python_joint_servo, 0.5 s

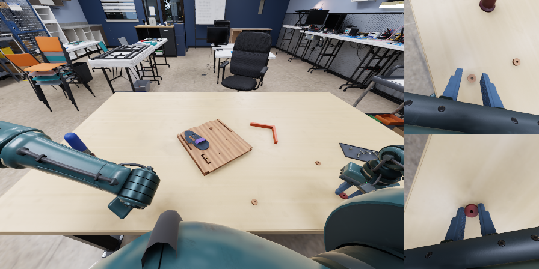R joints -50 53 52 109 -113 94 -134, 215 -559 12, 0 0 -100, 84 55 0, 24. L joints 98 23 -120 133 65 -99 160, 342 163 64, 38 42 -82, 74 -67 0, 34. Torso joints 315. Base. Head -12 42. Camera 111 -18 490, 73 -16 -67, -21 -98 0
right.servo_j([-0.868, 0.922, 0.905, 1.910, -1.972, 1.642, -2.337])
right.gripper.move(0.024)
left.servo_j([1.716, 0.405, -2.089, 2.324, 1.136, -1.720, 2.800])
left.gripper.move(0.034)
torso.move(0.315)
base.move(0.000, 0.000, 0.000)
head.move(-0.211, 0.729)

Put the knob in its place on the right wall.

right.servo_j([-0.846, 0.891, 1.056, 1.980, -1.851, 1.734, -2.334])
right.gripper.move(0.000)
